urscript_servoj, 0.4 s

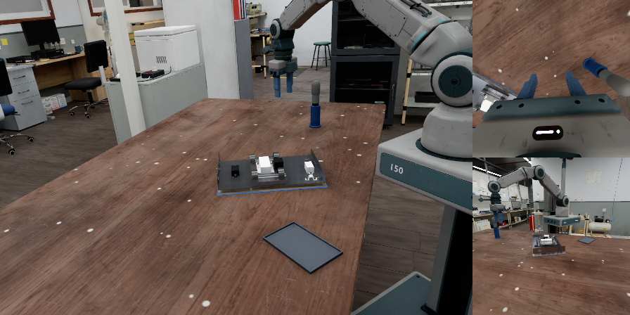R joints 86 51 -11 67 9 61 -19, 40 -652 175, -2 -3 -100, -98 -21 2, 58. Torso joints 525. Base. Camera 864 394 497, -45 -80 -40, -85 52 -7
servoj([1.4938, 0.8876, -0.1926, 1.1766, 0.1527, 1.0579, -0.3281])
rq_move(120)
set_torso([0.525])
set_base([0.000, 0.000, 0.0000])

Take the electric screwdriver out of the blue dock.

servoj([1.6200, 0.9239, -0.1136, 1.0483, 0.1096, 1.1526, -0.6820])
set_base([0.000, 0.000, 0.0001])
